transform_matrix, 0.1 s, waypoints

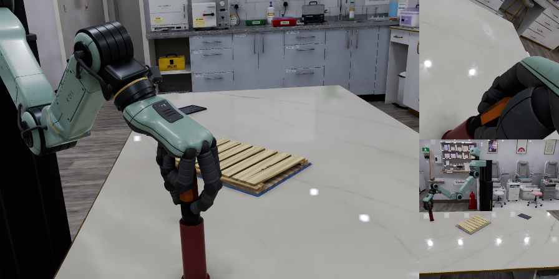R 759 174 155, 0 0 -100, 89 45 0, 19, tips 20 37 148, 31 74 150, 8 77 150, -14 51 67. Base. Camera 1287 -96 445, -82 48 -32, 52 85 -5
matrix: -0.449 0.893 -0.003 0.759 0.893 0.449 0.003 0.174 0.005 -0.001 -1.000 0.155; gripper: 0.019; thumb: 0.020 0.037 0.148; index: 0.031 0.074 0.150; middle: 0.008 0.077 0.150; ring: -0.014 0.051 0.067
base: 0.000 0.000 0.000

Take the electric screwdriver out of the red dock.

matrix: -0.450 0.893 -0.003 0.760 0.893 0.450 0.003 0.175 0.004 -0.001 -1.000 0.155; gripper: 0.005; thumb: 0.024 0.075 0.131; index: 0.027 0.054 0.142; middle: 0.007 0.058 0.141
base: 0.001 0.000 0.001
